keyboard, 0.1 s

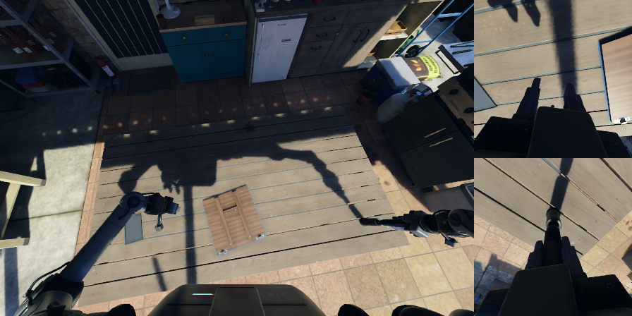R 746 801 -16, -1 100 0, 58 0 81, 29. L -331 866 54, 0 100 0, 98 0 -20, 40. Base. Head 0 69. Camera 1006, 0 93 36, 100 0 0

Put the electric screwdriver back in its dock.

R> f4 x29
